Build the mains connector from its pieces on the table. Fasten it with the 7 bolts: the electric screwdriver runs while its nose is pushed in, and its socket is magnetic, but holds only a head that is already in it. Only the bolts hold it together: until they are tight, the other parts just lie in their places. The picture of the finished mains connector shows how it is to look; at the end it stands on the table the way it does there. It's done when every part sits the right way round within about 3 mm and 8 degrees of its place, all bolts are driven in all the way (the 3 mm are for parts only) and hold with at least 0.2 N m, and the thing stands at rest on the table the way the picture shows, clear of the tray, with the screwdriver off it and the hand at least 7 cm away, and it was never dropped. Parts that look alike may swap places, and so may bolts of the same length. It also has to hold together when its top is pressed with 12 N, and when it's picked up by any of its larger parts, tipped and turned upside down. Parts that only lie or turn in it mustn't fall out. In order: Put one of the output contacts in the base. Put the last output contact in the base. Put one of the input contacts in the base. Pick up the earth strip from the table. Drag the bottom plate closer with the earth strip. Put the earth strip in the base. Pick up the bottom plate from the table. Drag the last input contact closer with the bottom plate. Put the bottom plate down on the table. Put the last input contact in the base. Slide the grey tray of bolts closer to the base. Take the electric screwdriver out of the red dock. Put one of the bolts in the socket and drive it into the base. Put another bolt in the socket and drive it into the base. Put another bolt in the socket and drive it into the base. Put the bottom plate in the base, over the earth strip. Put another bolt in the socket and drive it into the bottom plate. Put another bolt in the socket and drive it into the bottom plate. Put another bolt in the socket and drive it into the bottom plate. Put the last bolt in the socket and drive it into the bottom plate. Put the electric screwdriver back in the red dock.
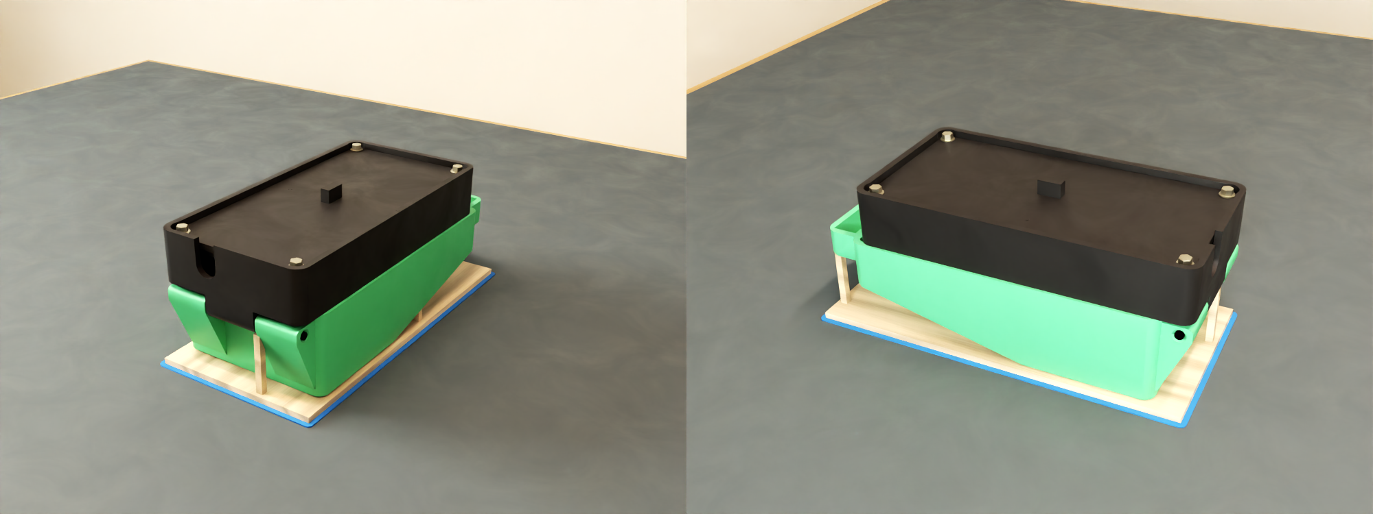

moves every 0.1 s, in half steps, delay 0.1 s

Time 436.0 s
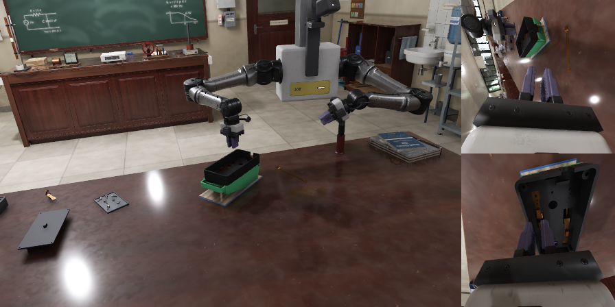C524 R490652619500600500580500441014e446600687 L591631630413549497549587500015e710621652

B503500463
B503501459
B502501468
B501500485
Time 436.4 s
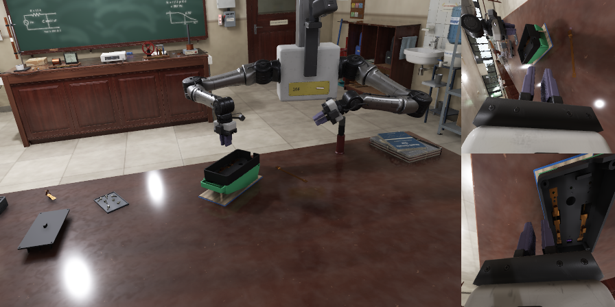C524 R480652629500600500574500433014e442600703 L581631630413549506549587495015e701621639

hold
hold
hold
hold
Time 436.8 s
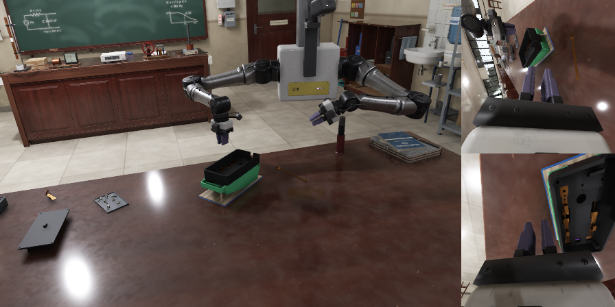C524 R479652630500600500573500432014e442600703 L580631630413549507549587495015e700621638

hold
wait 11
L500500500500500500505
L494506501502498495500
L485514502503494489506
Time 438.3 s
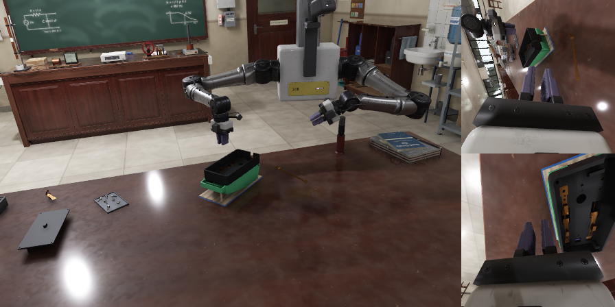C524 R479652630500600500573500432014e442600703 L580631630413549507549587495015e700621638

L475526505505488481500
L467536507507484476507
L461540508507482471500
L458542507507480468505
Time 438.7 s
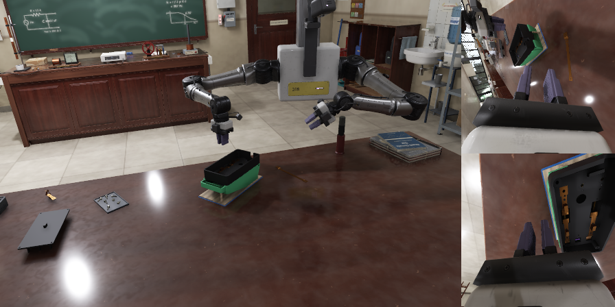C524 R479652630500600500573500432014e442600703 L575636630419559502559581502025e693622634

L458544507509480467500
L459544509509480467505
L460544511509480467500
L460544511507480468504
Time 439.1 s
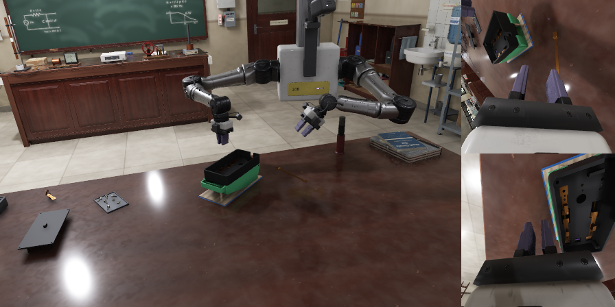C524 R479652630500600500573500432014e442600703 L566645632435576496575564517035e677622627

L460542511507480468500
L462542510509480467505
L462542510509480467500
L460544511509482467505
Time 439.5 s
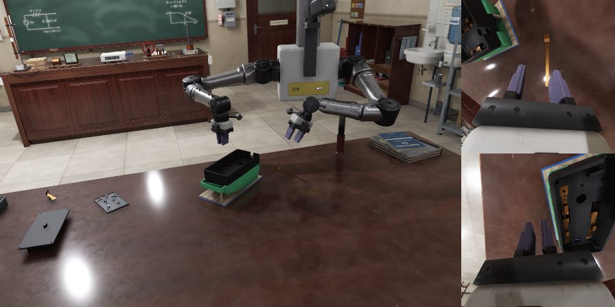C524 R479652630500600500573500432014e442600703 L558655634455589493583544533044e659623624

L460542511507482468500
L460542511507480468504
L461542513507480468500
L463542512508482470503
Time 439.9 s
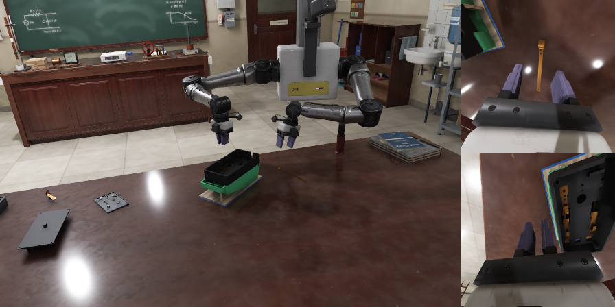C524 R479652630500600500573500432014e442600703 L549664636479598494586522547053e640623624

L471544509507484476500
L479548507505488481500
L490542506503494489500
L497530502
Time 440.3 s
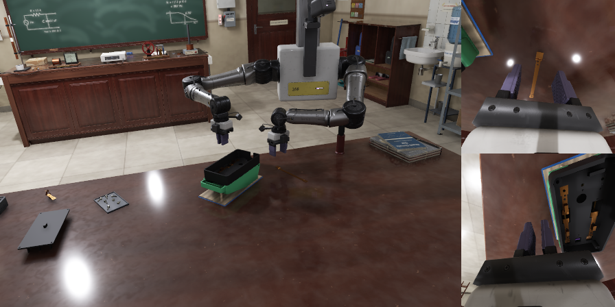C524 R479652630500600500573500432014e442600703 L543674638498600498582503558056e625625628

L500514500
L502504499
hold
hold
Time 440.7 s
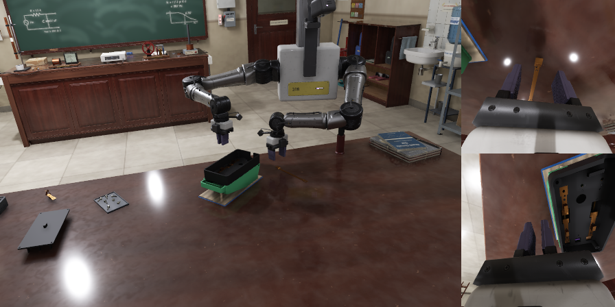C524 R479652630500600500573500432014e442600703 L543678639499600499581502558056e624627630

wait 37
L500504500500500500493
L500512500
L501522502500500500479
L501536502
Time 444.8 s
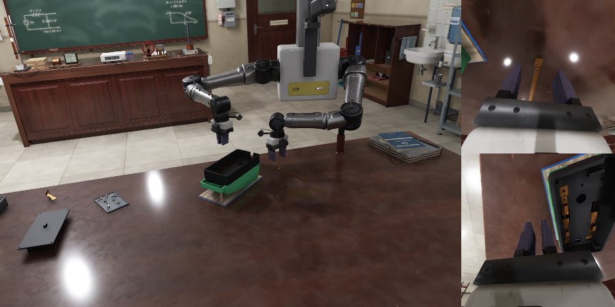C524 R479652630500600500573500432014e442600703 L543679638499600499581502558056e624628630

L502548503500498500481
L501548502
L500540500
L500526500
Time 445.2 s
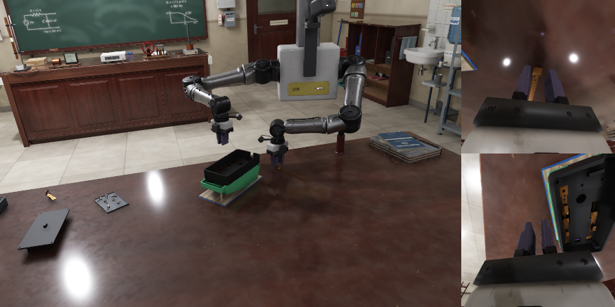C524 R479652630500600500573500432014e442600703 L543689639499600499581501559028e624633633

L500516500
hold
hold
L500500500500500500473
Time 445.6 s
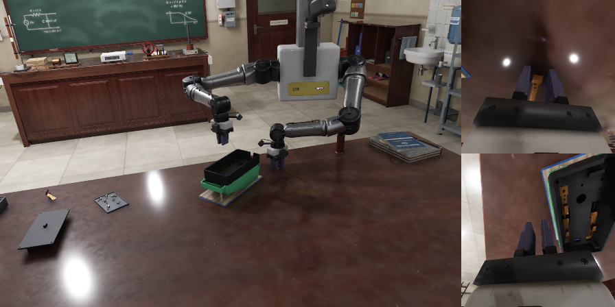C524 R479652630500600500573500432014e442600703 L543692639499600499581501559028e624634633

hold
hold
hold
hold
hold
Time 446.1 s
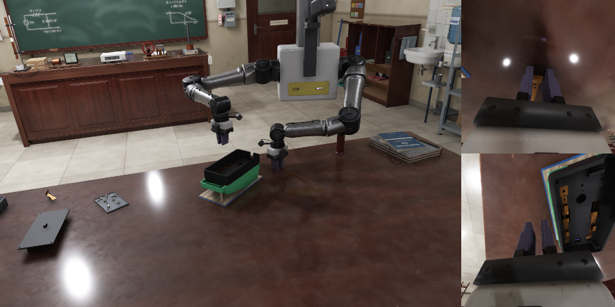C524 R479652630500600500573500432014e442600703 L543692639499600499581501559016e624634633

hold
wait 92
R506496499 L500492500
R516490496502502499503 L500480500
R531480490503504496500 L502464499497502499500
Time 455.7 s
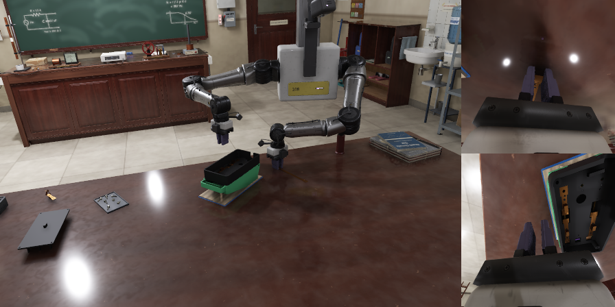C524 R480652630500600500573500432014e443601702 L543691639499600499581501559015e624633633

R547472485503504494505 L504452495494504501500
R557466484505506493500 L512454489488508502500
R563464481507506492500 L521464484481514504500
R563464481507506492500 L525474479476520506500
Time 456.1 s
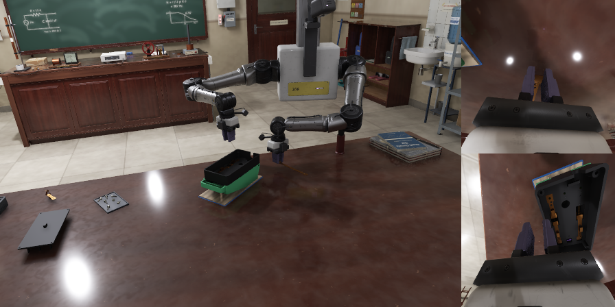C524 R488646628504600503571499429019e444602697 L544682638498600494583505556015e626629630

R560464480507506492505 L526480476474522507500
R560462480508506493500 L526482476472522507500
R563462481506506494500 L528482475472522507500
R563462481505506493500 L529482474472524507500
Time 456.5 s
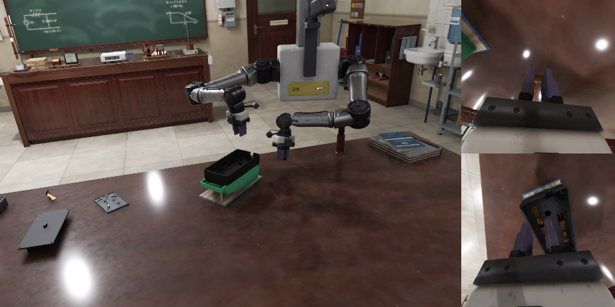C524 R503637623510599508567499426024e450605682 L550677633490596473590520538015e635622625

R563464481507506492504 L528482477470524508500
R563464481507506492500 L528482477470522508500e537470484
R563462481505508493500e531494446 L528482475470522508500
R563460478505508493500 L528482475472522507500
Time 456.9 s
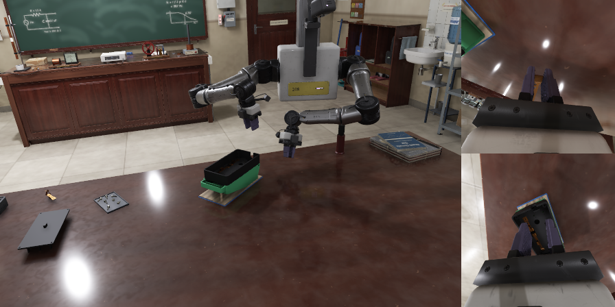C524 R515630620515598511564499423028e455606673 L555673629480589458593530519015e641618622

R563462478507506492505e531474448 L527482478472522507500
R563464481507506492500 L528482480472522507500
R563462481505506493500 L526482481470524508500
R564462483505506493500e536486454 L527480478470524508500
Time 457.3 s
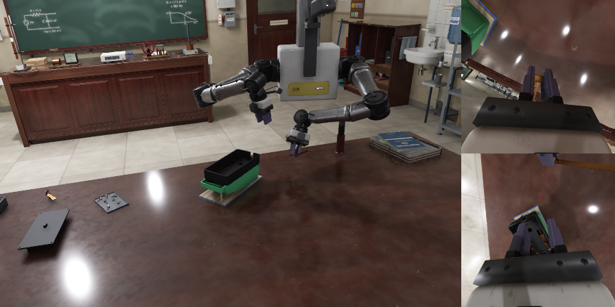C524 R528622615521597515560499420033e461602662 L561669624468577445593537496015e650613620

R564462483507506492504 L529480479470522508500
R561462482507506492500 L528480480472522507500
R560464480505506493500 L526480481472522507500
R563462481505508493500 L526480481470522508500
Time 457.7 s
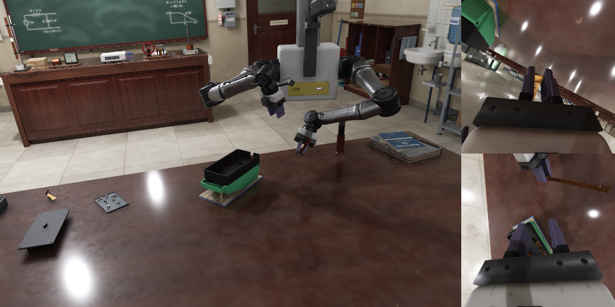C524 R543613611528594518556500417037e472599650 L568664619452559435588538470015e662609620

R563462481507508492505 L529480482470524508500
R563462481505506493500 L529480482472524507500
R564464480505506493500 L526480481472524507500
R563462481505506493500 L526480481470522508500
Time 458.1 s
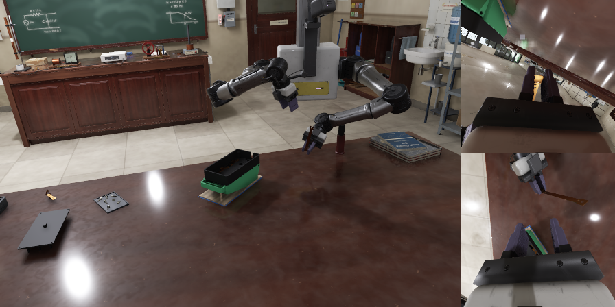C524 R557605607534592521551500414042e483596641 L573660616438542434579533447015e674607622

R560462480507506492504e545476470 L527482483471522509500
R560462480507506492500 L527482483471524509500e555496517
R563462481505508493500e552480473 L527480483472524507500
R560468485502506492500 L528476480470522508500
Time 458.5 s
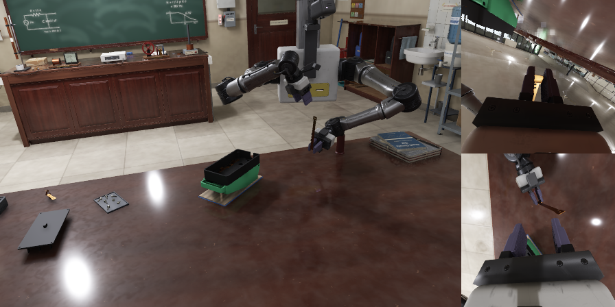C524 R570596603540589523547502412046e493590635 L579656612425524438566523429015e686605625

R551488490503504494500 L527482483473522508500e551506526
R540502498503504496500 L526478485473522508500
R530524504502502499505 L524482486472522507500
R518532508 L519490489478518506500
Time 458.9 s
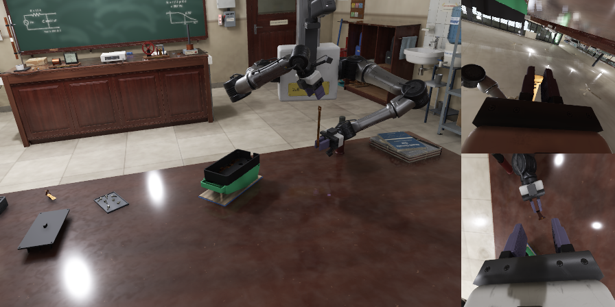C524 R579594601544587524545502411046e499589633 L584652609416510447554512417015e694606629

R513520507 L515488494484512504500
R506512503 L507494496492506502500
R501504502500500500497
hold
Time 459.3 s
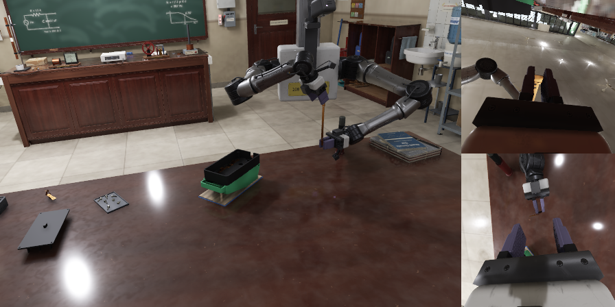C524 R582599602544587524544502410051e500592633 L588650607411502454546502411015e699608633

hold
R500500500500500500507
hold
hold
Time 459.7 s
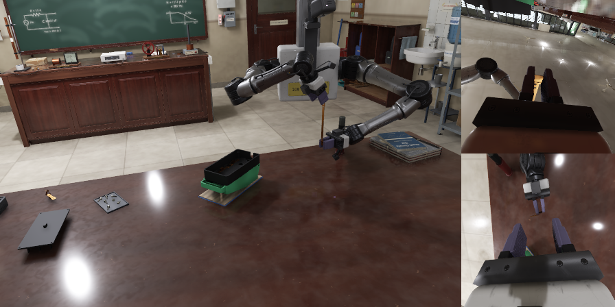C524 R582599603544587524544502410048e500592633 L588650607411502454546502411015e699608633

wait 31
R502502499500500500494
R505506504
R509514509500500500483
R517524514498498501500
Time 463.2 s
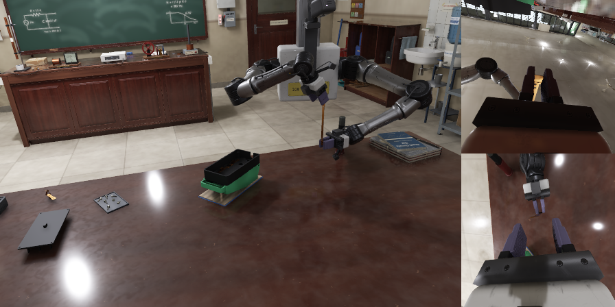C524 R583600603544587524544502410048e500593633 L588650607411502454546502411015e699608633

R520530516498498501480
R519530514
R515526510
R508518507
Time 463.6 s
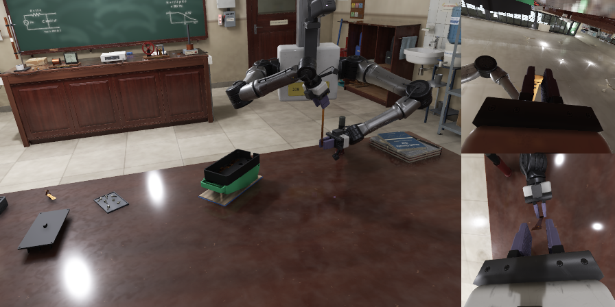C524 R587606606543587524545502411028e501596632 L588650607411502454546502411015e699608633

R505510504
hold
R502502499
R499502498500500500472
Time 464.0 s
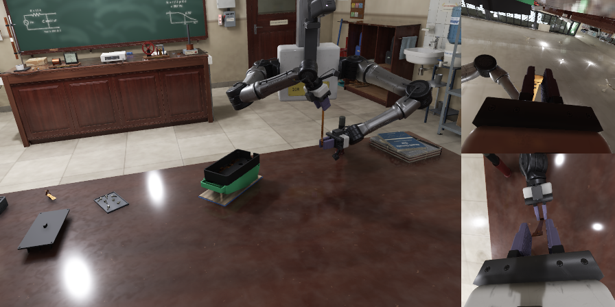C524 R588608607543587524545502411028e501598632 L588650607411502454546502411015e699608633

hold
hold
hold
hold
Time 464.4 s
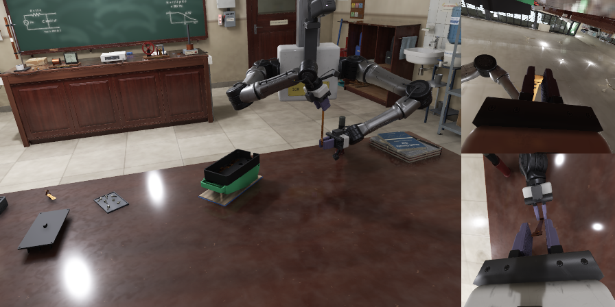C524 R588608607543587524545502411021e501598632 L588650607411502454546502411015e699608633

hold
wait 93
L500500500498500501514
hold
hold
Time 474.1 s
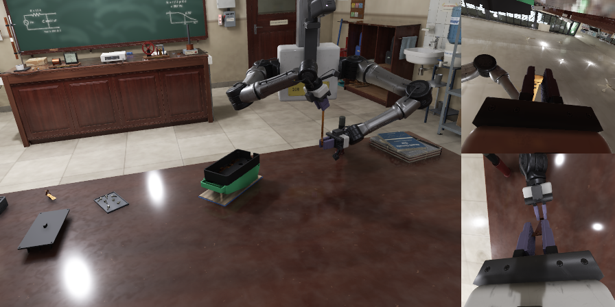C524 R588608607543587524545502411016e501598632 L588650607411501454546503411015e699608633

hold
hold
hold
L505500502
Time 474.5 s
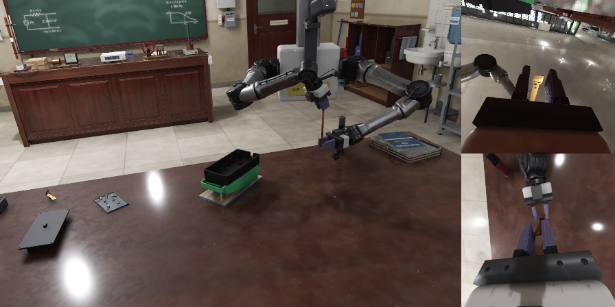C524 R588608607543587524545502411016e501598632 L588650607411501454546502411029e699608633

L517498509
L535498517e530490517
L552498528
R500500500502500499500 L558498530
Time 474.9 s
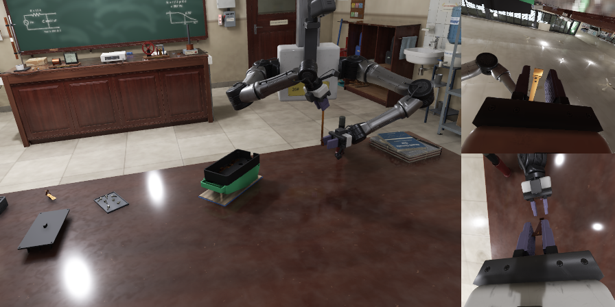C524 R588608607543587524545502411016e501598632 L594650611411501454546502411029e705606636

R494504501505502497500 L544500526
R485508502512506493500 L531498519
R476512502518510488500 L532498521503502501500
R471516502523514485500 L536494523508502502505
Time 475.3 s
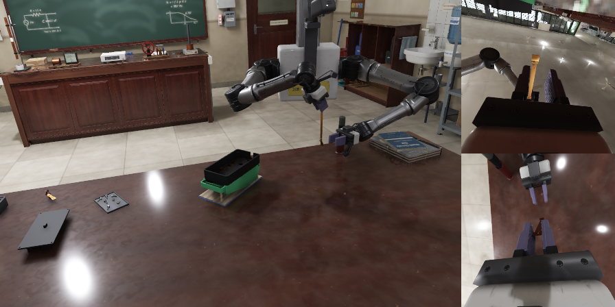C524 R586609607547584528543506410016e500599633 L602649615411501454546502411029e711606641

R471520502525516484500 L525488525513502507500
R470520503527514483500 L510482522517502509504
R466518501526514481500 L495478519520504512500
R466518501526514481500 L491476517522504511500
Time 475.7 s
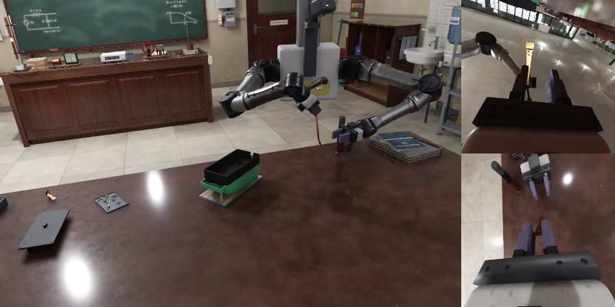C524 R579613607560571536534518408016e493608638 L606647620410502456544514411034e718605647

R467518502527516483500 L489476518525504511500
R469520501527516483500 L492476518525504511505
R468520500527514483500 L490476519525504511500
R468518500528514480500 L489476518522502511507
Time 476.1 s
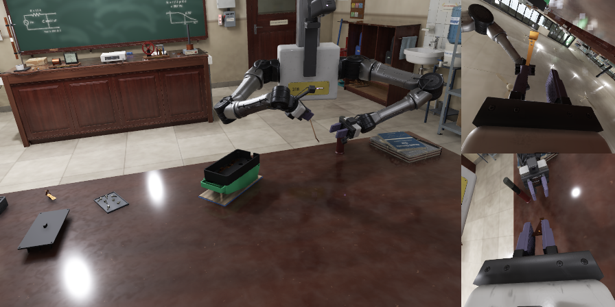C524 R571617607575552542527534410016e485619646 L604641624409502459539535415033e719603648

R468518500528514480500 L489474518522502511500
R468520500527516483500 L489476518525504511500
R466518501527516483500 L491476517525504511500
R466516501527514483500 L491476517523504512504
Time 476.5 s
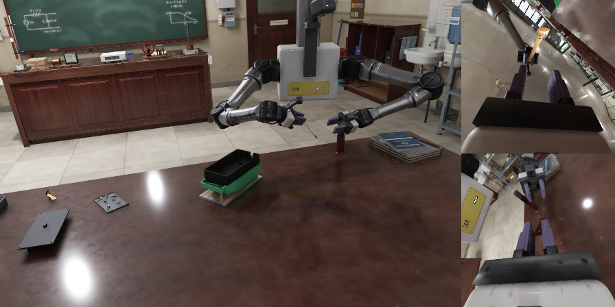C524 R565621607584535541523547414016e481625651 L602636627408502461534551421040e719603648

R465516499527514483500 L489474518523504512500
R467518498526514481500e478524535 L489480518522504511500e497494495
R467518498526516481500 L489488518522504511500
R467518498527516483500 L487502514522502511504
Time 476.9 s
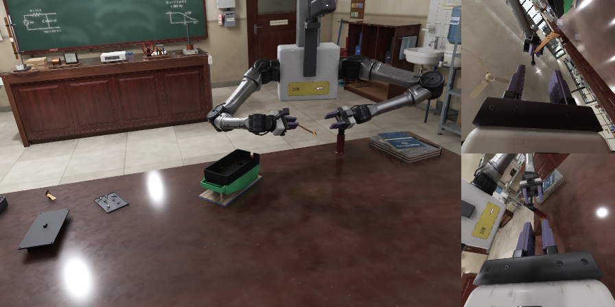C524 R558624607592515537521560423016e476631659 L600632631407500464527566430044e720602648

R464518497529514482500 L483516510519502510500
R466518496526514481500 L474520503513502507500
R469516497524514482500e496536539 L465516494506502503500
R473514497522512486500e503540535 L465508490503500501500
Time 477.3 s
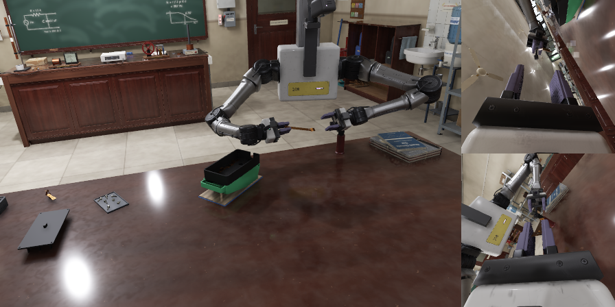C524 R551628606596497528522571433016e473636667 L596635633406499465522575438048e717606646

R481510499516508488500 L472504491
R488506500510506494500e504520516 L484502493
R496502500503502498500
hold
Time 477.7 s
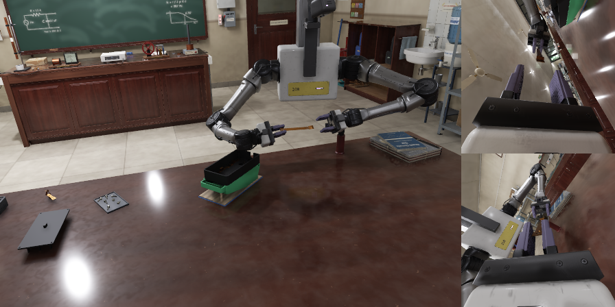C524 R547629606597487521523577440016e473643672 L590635631406499465522576439048e710608641

hold
hold
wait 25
L497500499500500500494
L491500496
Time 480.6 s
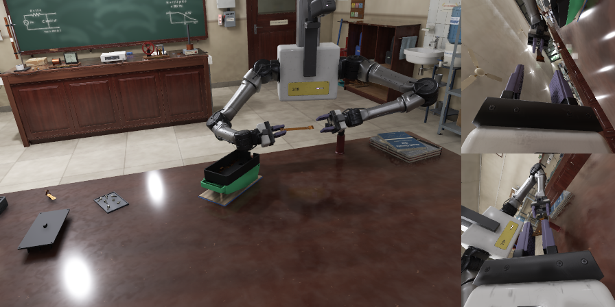C524 R547630606597488522523576440016e474643673 L590635631406499465522576439048e710608641

L483502494500500500482
L471504489499498498500
L464506486499496498485e459496468
L465504487
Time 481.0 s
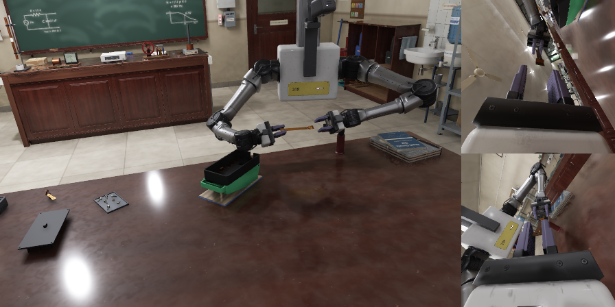C524 R547630606597487522523576440016e474643673 L586636629406500465523575439030e704608636

L471502489
L480500493
R500500500 L488500495
hold
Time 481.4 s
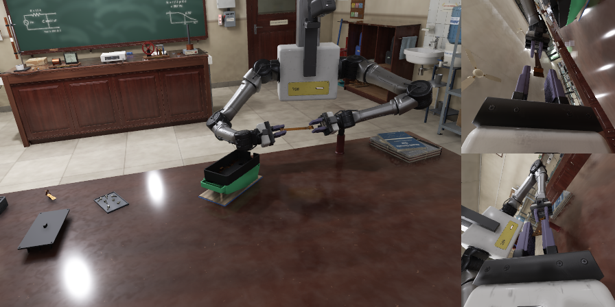C524 R547630606597488522523576440016e474643673 L581636627407500464523575439028e700608633

hold
L500500500499500498472
hold
hold
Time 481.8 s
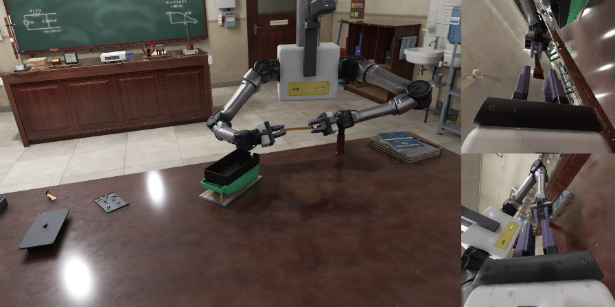C524 R547630606597488522523576440016e474643673 L580636627407500464524575439028e699608633

hold
hold
hold
hold
